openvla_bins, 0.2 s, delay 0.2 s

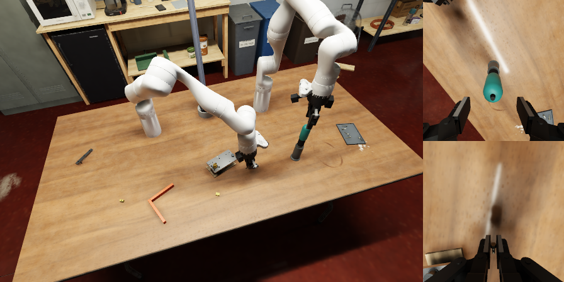R 174 107 1023, 18 58 79, 42 68 -60, 8. L 405 -89 916, 6 65 76, 26 -74 62, 66. Camera 923, -5 -65 -76

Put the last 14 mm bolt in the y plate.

118 123 126 144 130 96 0 128 128 128 128 128 128 196
